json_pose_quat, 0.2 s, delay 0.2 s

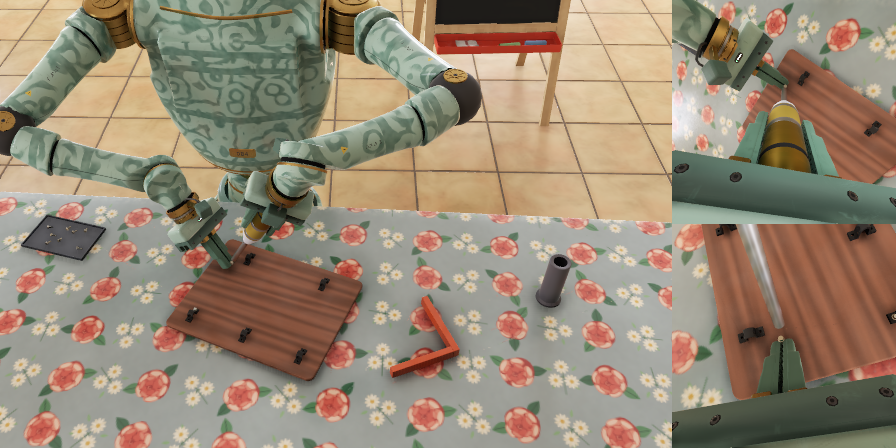R 420 6 25, 25 53 -81, 91 -42 0, 2. L 465 96 181, -20 -45 -87, -5 89 -45, 37. Base. Camera 1279 308 1012, -70 -6 -71, -8 100 -1
{"right": {"position": [0.420, 0.006, 0.025], "rotation": [0.166, -0.801, -0.512, -0.261], "gripper": 0.002}, "left": {"position": [0.465, 0.096, 0.181], "rotation": [0.104, 0.003, -0.967, 0.231], "gripper": 0.037}, "base": [0.000, 0.000, 0.000]}

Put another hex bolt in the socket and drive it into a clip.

{"right": {"position": [0.421, 0.006, 0.022], "rotation": [0.164, -0.802, -0.512, -0.259], "gripper": 0.000}, "left": {"position": [0.462, 0.093, 0.169], "rotation": [0.107, -0.001, -0.966, 0.233], "gripper": 0.027}}
